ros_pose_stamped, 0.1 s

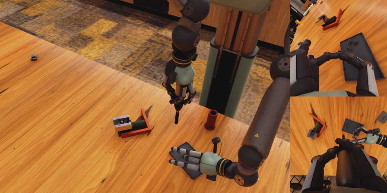R 522 -12 1070, -1 -6 -100, 0 100 -6, 26, tips 0 -6 144, 23 1 146, 0 37 145, -23 0 146. L 549 77 822, -14 -87 -47, -69 43 -58, 0, tips 0 10 129, 23 -78 145, 0 -5 131, -23 -78 145. Base. Camera 1122 255 1679, -61 -40 -69, -54 84 0
right_pose: {position: {x: 0.5223, y: -0.0119, z: 1.0696}, orientation: {x: 0.002, y: -1.000, z: 0.029, w: 0.008}}
right_gripper: {position: 0.0256}
right_thumb: {thumb_x: 0.0000, thumb_y: -0.0063, thumb_z: 0.1441}
right_index: {index_x: 0.0230, index_y: 0.0012, index_z: 0.1458}
right_middle: {middle_x: 0.0000, middle_y: 0.0369, middle_z: 0.1452}
right_ring: {ring_x: -0.0230, ring_y: 0.0000, ring_z: 0.1456}
left_pose: {position: {x: 0.5490, y: 0.0772, z: 0.8219}, orientation: {x: 0.289, y: -0.807, z: 0.449, w: 0.251}}
left_gripper: {position: 0.0000}
left_thumb: {thumb_x: 0.0000, thumb_y: 0.0096, thumb_z: 0.1290}
left_index: {index_x: 0.0230, index_y: -0.0776, index_z: 0.1450}
left_middle: {middle_x: 0.0000, middle_y: -0.0053, middle_z: 0.1309}
left_ring: {ring_x: -0.0230, ring_y: -0.0780, ring_z: 0.1448}
base: {forward: 0.0000, left: 0.0000, turn_left: 0.000}

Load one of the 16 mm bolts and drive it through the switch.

right_pose: {position: {x: 0.5224, y: -0.0125, z: 1.0704}, orientation: {x: 0.002, y: -1.000, z: 0.028, w: 0.007}}
right_gripper: {position: 0.0107}
right_thumb: {thumb_x: 0.0000, thumb_y: 0.0126, thumb_z: 0.1332}
right_index: {index_x: 0.0230, index_y: 0.0017, index_z: 0.1459}
right_middle: {middle_x: 0.0000, middle_y: 0.0117, middle_z: 0.1392}
right_ring: {ring_x: -0.0230, ring_y: -0.0005, ring_z: 0.1453}
left_pose: {position: {x: 0.5479, y: 0.0733, z: 0.8266}, orientation: {x: 0.375, y: -0.732, z: 0.489, w: 0.291}}
left_gripper: {position: 0.0003}
left_thumb: {thumb_x: 0.0000, thumb_y: 0.0046, thumb_z: 0.1260}
left_middle: {middle_x: 0.0000, middle_y: 0.0026, middle_z: 0.1259}
left_ring: {ring_x: -0.0230, ring_y: -0.0781, ring_z: 0.1444}
